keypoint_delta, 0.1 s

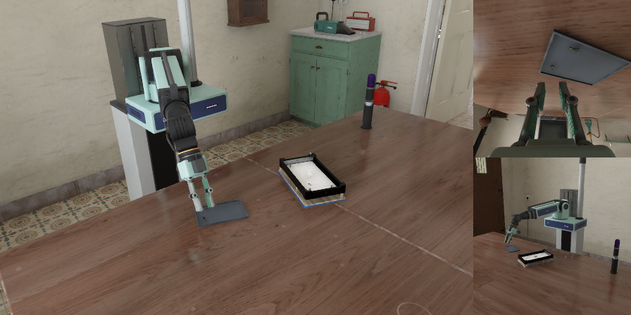R -122 600 918, 24 86 -44, 81 7 58, 26. Base. Camera 658, -2 44 90, 100 5 0

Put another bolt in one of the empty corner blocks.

R499512501501500501494500495 B500500500
